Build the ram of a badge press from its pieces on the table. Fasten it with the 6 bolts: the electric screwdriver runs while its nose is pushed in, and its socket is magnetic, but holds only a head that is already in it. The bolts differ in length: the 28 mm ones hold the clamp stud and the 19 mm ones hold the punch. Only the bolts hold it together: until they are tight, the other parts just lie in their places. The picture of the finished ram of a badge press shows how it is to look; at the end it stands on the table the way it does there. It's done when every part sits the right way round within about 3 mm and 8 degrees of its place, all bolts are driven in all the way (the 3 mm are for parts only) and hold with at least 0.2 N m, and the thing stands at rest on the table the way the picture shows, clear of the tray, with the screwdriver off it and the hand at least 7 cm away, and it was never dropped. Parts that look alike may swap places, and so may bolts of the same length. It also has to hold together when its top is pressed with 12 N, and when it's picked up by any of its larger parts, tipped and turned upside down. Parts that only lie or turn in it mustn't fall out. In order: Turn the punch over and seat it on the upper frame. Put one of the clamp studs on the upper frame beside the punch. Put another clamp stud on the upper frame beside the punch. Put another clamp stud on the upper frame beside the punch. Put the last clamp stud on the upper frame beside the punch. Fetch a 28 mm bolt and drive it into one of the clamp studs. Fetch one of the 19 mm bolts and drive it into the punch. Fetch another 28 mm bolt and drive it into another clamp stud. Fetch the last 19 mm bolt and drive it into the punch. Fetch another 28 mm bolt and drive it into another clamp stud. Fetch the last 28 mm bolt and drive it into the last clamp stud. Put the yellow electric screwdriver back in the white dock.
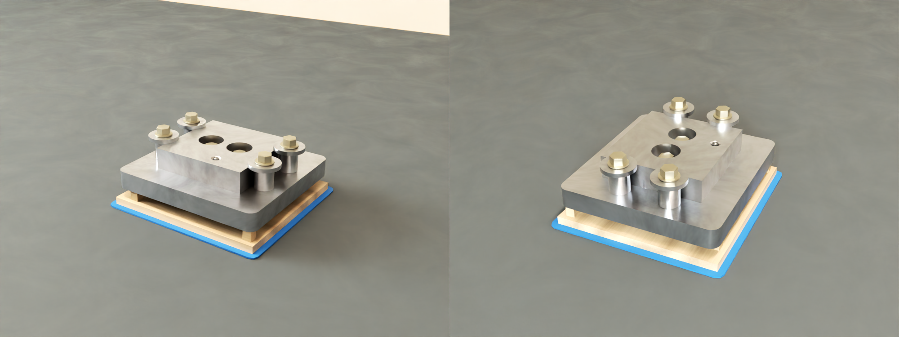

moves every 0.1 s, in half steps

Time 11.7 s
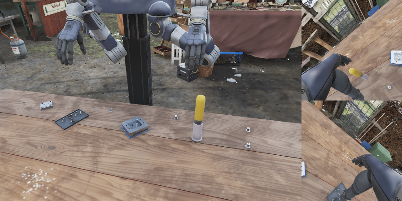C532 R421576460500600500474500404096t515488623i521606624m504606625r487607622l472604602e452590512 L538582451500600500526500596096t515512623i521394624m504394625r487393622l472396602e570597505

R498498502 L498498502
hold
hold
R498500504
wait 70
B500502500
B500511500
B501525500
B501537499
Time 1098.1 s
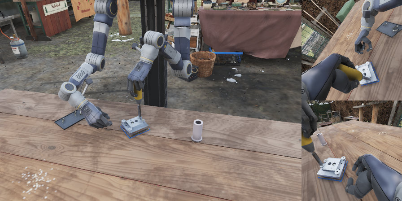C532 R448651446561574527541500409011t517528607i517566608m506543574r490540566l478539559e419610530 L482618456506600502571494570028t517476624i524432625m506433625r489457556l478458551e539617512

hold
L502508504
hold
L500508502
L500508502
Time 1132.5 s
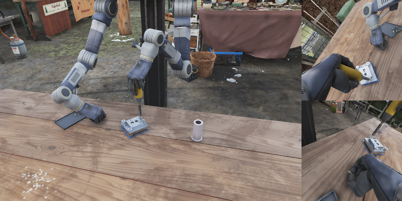C532 R426666469502597526600500494000t518539605i519555606m507544566r490541559l479540554e410605527 L482616456505600503571494570028t516476625i523432625m507433625r489457556l478458551e538616510

Rm500500501
hold
hold
hold
hold
hold
hold
hold
hold
hold
hold
hold
hold
hold
hold
hold
Li498516495
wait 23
R500500502
L500492504
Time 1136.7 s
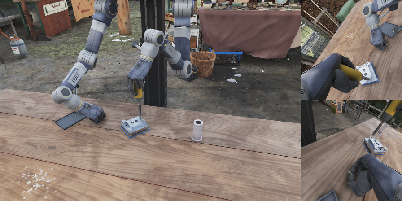C532 R426666469502597526600500494000t518540605i519555607m507544567r490542559l479540554e410605527 L482616456505600503571494570028t516476625i523432625m507433625r489457556l478458551e538616510

R500496502 L500486504
R500488502 L504478502502496502500
R500478502t500502499i500498499 L510474501506488503500
R504464502500502500500t501503499i501497499m500500499e491498505 L518478500511478509500i499516495
R510456501502506500500t501504498i501496498r500500499l500500499 L526484501518468512500
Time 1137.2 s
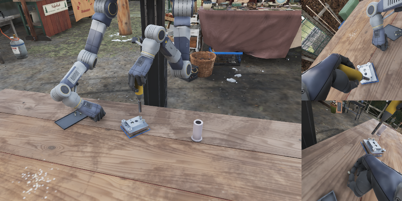C532 R426662469502597526600500494000t518540605i519555607m507544567r490542559l479540554e409605528 L484612456502600508565493576028t516476625i523432625m507433625r489457556l478458551e537615507

R518458496504512498500m500500498r500501498l500501498 L536490502522460516500
R525464493505520495500t500505498i500495498m500501498 L541494503524454517500
R533470486507524493500m500501498r500501498l500501498 L541498505526452519500
R538476481507528493500i501495497m500501498r500501498 L537498506524452519500
R540480481507530493500t501506497 L539500506524452517500
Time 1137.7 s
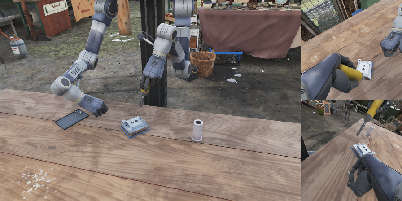C532 R433653465511595530597497475000t518540606i519555607m507545564r490543557l478542551e411606528 L493611457477594526530482594028t516476625i524433625m507433625r489457556l478458551e538617511

R543482485507530493500 L541502503524454517500
R545484487507530493500m500500499 L539506506526454517500
R547484485507530493500 L539508506526454517500
R545486485509530493500 L541508507524454517500t503470490
R545488485509532493500 L541508507524454517500
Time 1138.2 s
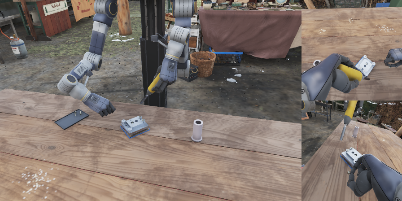C532 R446648461526591532585494448000t518540606i519555607m507545563r490543556l478542551e416609531 L503612458449581530493461592028t516476625i524433625m507433625r489457556l478458551e539618518

R545492487507532493500 L537508508524454517500
R543494487507532493500 L535508506524454517500
R543492487509532493500 L537510506524454517500
R543492485509532493500 L537514508524454517500
R545492485507532493500 L535516510524454519500
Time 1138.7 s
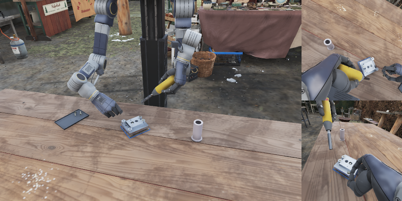C532 R457646457540587530568494427000t518540606i519555607m507545563r490543556l478542551e422613535 L511615459427565521467440573028t517476625i524432625m507433625r489457556l478458551e540620525

R547494485507532493500 L535516510524454519500
R547496485507532493500 L535516510526452517500
R545500487507532493500 L533516510526452517500
R545502487507532493500 L531518510524454517500
R543506485507530493500 L529520509522458518500
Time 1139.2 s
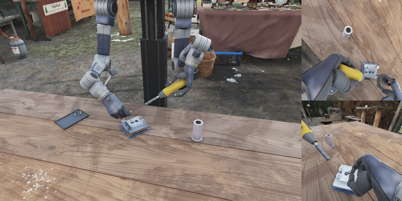C532 R470646452553582523543497410000t518540606i519555607m507545563r490543556l478542551e427616540 L520619460413548498454420538028t517476625i524432625m507433625r489457556l478458551e539620534

R535512488505526493500 L519524508520466514500
R525518491505520495500 L507528505513474509500
R514524496504512498500 L494528501507484505500
R504528500 L486528500504494502500
R498522502 L484520500502498500500i497517494
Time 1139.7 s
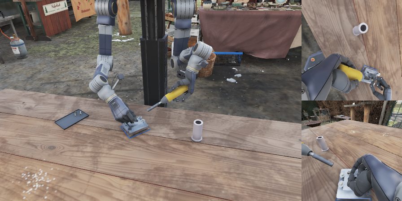C532 R477650448560578517525501403000t518540606i519555607m507545563r490543556l478542551e430617542 L522627460411541481456411516028t517475625i525432625m507433625r489457556l478458551e539620541

R498514502 L490512499
L496504500
L498500502
hold
Ri501494497
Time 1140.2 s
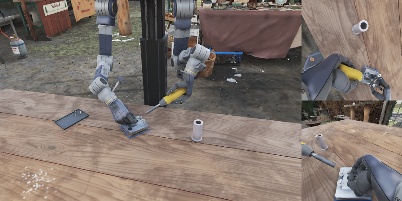C532 R477653448560578516525501403000t518540606i519555607m507545563r490543556l478542551e430617542 L520630460411541481456411515028t517475625i524432625m507433625r489457556l478458551e539619543

hold
hold
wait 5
Lt503470490
hold
hold
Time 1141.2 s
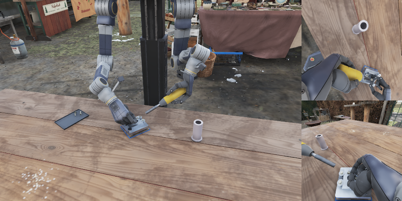C532 R477653448560578516525501403000t518540606i519555607m507545563r490543556l478542551e430617542 L520629460411541481456411515028t517475625i524432625m507433625r489457556l478458551e539619543

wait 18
Rt500505497
hold
hold
hold
hold
hold
hold
hold
hold
hold
hold
Lt502471490
hold
R498502502 L498500502498500502500
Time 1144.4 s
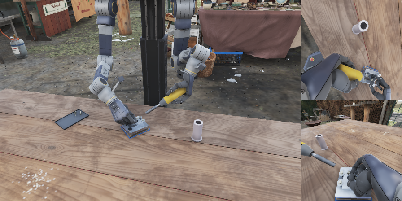C532 R477653448560578516525501403000t518540606i519555607m507545563r490543556l478542551e430617542 L520629460411541481456411515028t517475625i524432625m507433625r489457556l478458551e539619543

R496504502 L494504501
R492506499500502498500 L488506499
R488508497 L483508496
R488508499498500498500 L483512496
R490506501 L482512498500500502500
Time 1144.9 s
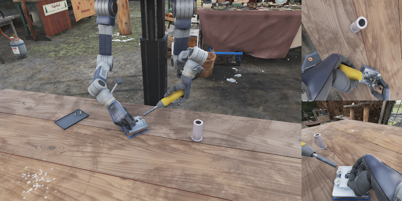C532 R475655448561578516525500403000t518540606i519555607m507545563r490543556l478542551e430617542 L517632459411540481457411515028t517475625i524432625m507433625r489457556l478458551e539619544

R494506501 L482512498
R494504501 L484512498
L486510498
R496504502 L490508499
L496504498
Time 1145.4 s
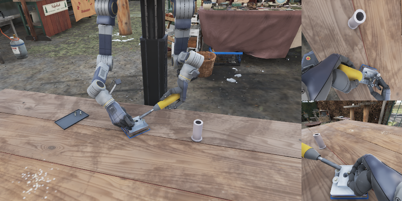C532 R474656448561578515525499403000t518540606i519554607m507545563r490543556l478542551e430617542 L513635458410540481458411515028t517475625i524432625m507433625r489457556l478458551e540619545

L498500500
hold
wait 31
Rt500505498 Lm499514494
hold
L500498502
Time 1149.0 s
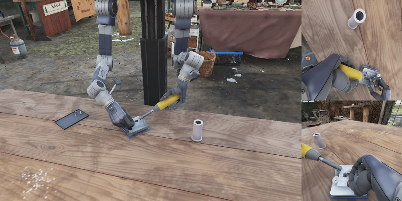C532 R474656448561578515525499403000t518540606i519554607m507545563r490543556l478542551e430617542 L512636458410540481457411515027t517475625i524432625m507433625r489457556l478458551e540619545

hold
hold
Lt501471490
hold
hold
hold
hold
hold
hold
Lt502471490
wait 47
Lt503471490
